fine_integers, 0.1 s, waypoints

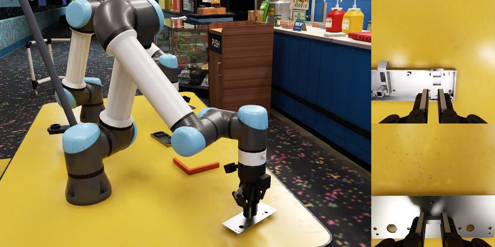R 520 -703 42, 0 1 -100, 89 46 1, 19. L 410 -40 89, 0 0 -100, 33 -94 0, 12. Camera 168 -1568 618, 19 93 -32, 98 -21 -3
52049,-70253,4165,-16289,-26849,-130,1861,41018,-4020,8923,30960,5251,23,1154

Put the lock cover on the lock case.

51291,-66491,7635,-17303,-26231,-135,3,42637,1010,10754,29921,6391,-714,1143
